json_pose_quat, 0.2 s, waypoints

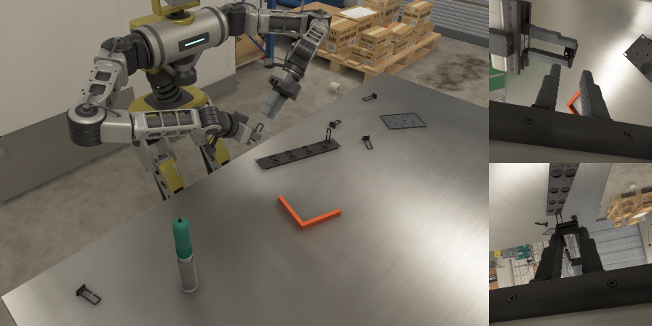R 382 -12 919, 0 80 -59, -100 0 0, 21. L 385 47 969, 0 -71 -71, 1 71 -71, 25. Base. Camera 1062 -726 1590, -56 55 -62, 70 71 0
{"right": {"position": [0.382, -0.012, 0.919], "rotation": [0.317, -0.630, 0.633, 0.319], "gripper": 0.021}, "left": {"position": [0.385, 0.047, 0.969], "rotation": [0.004, 0.005, 0.924, -0.383], "gripper": 0.025}, "base": [0.000, 0.000, 0.000]}

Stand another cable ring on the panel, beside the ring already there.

{"right": {"gripper": 0.000}, "left": {"position": [0.384, 0.040, 0.961], "rotation": [0.000, 0.005, 0.922, -0.386], "gripper": 0.020}}
